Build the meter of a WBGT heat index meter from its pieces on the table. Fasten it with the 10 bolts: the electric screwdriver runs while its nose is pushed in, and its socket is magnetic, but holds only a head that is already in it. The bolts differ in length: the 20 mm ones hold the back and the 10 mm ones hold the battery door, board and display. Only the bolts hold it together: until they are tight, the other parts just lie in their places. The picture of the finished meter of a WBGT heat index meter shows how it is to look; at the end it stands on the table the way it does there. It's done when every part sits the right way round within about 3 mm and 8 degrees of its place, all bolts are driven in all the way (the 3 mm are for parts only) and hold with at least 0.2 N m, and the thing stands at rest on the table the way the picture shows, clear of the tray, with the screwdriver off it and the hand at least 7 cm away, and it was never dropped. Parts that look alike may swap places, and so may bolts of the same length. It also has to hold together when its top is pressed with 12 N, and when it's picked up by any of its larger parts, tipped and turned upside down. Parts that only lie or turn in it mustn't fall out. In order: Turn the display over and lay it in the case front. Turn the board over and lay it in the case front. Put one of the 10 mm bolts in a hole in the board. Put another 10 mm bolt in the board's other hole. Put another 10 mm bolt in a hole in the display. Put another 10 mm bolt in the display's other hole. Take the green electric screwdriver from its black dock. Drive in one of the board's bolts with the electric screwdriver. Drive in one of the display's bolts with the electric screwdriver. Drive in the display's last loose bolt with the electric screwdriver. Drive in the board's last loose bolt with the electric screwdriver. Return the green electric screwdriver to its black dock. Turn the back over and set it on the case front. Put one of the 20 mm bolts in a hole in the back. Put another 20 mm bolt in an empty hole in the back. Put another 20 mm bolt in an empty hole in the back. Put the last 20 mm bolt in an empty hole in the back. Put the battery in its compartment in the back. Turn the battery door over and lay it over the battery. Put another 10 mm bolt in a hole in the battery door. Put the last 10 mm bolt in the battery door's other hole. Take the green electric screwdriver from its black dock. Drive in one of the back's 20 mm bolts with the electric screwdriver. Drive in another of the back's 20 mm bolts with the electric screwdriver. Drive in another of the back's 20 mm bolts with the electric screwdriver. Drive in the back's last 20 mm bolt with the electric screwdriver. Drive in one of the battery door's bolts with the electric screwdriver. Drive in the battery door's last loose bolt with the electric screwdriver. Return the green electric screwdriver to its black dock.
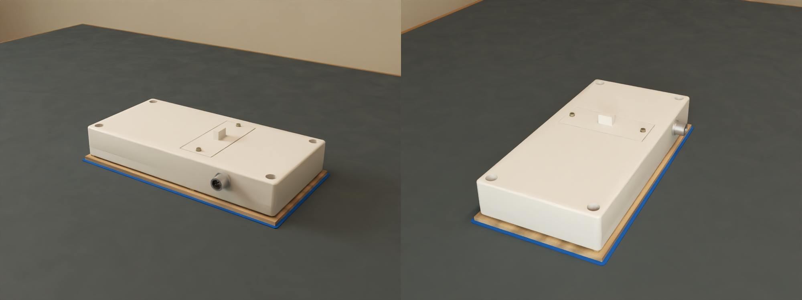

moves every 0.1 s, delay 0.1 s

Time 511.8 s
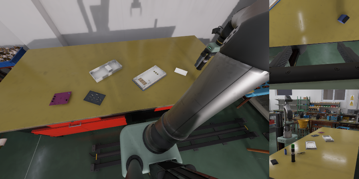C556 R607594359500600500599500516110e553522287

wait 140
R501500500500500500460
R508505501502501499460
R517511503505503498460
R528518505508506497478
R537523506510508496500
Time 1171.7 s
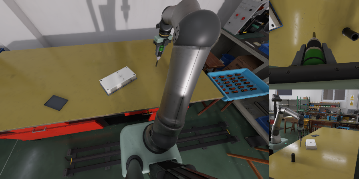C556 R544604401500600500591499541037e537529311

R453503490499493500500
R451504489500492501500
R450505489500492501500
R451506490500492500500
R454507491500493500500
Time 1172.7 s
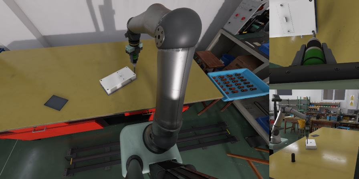C556 R499615391500600500578500563037e525528309

R500499500
hold
hold
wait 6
R500501500
R500504499
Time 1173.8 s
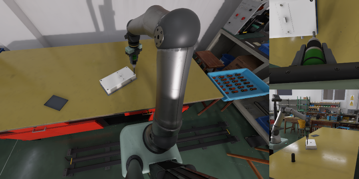C556 R498615392500600500578500563037e525528309

R500505499
R500505499
R500505499
R500505499
R500505500
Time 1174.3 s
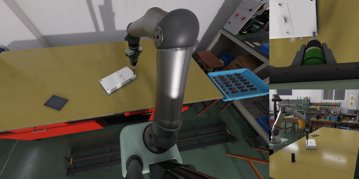C556 R498619391500600500578500563037e525529310

R500505500
R500505499
R500504499
R500505499
R500506500
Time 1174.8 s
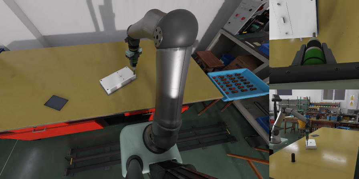C556 R498621391500600500578499563037e524529310

hold
hold
hold
R500504500
hold
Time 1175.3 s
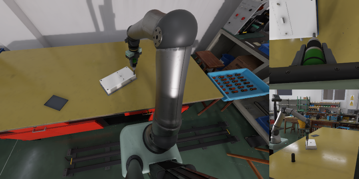C556 R498622391500600500578500563037e524529311

R500504500
hold
R500504500
hold
R500504500
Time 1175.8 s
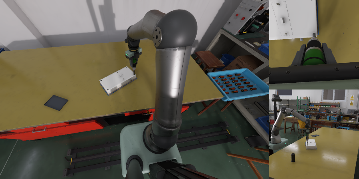C556 R498622391500600500578500563037e524529311

hold
R500504500
hold
R500504499
hold
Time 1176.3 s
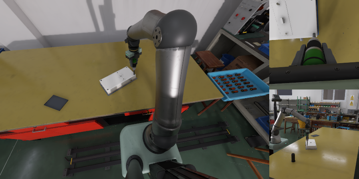C556 R498622391500600500578500563037e524529311

R500504500
hold
hold
R500504499
hold
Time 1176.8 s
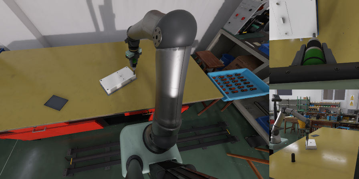C556 R498622391500600500578499563037e524529311

R500504500
hold
hold
R500504499
hold
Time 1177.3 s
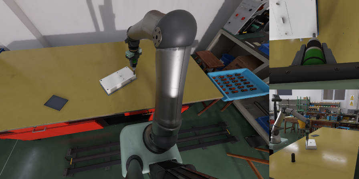C556 R498622391500600500578500563037e524529311

R500504500
R500504500
hold
hold
R500504499
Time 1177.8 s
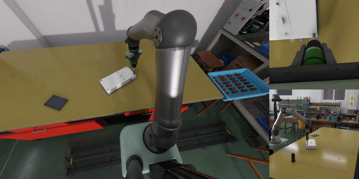C556 R498623391500600500578499563037e524529311

hold
R500504500
R500505500
hold
hold
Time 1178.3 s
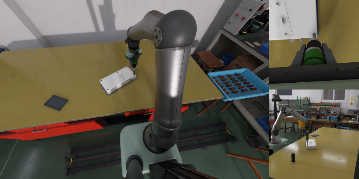C556 R498623391500600500578500563037e524529311

hold
hold
hold
hold
R500504499
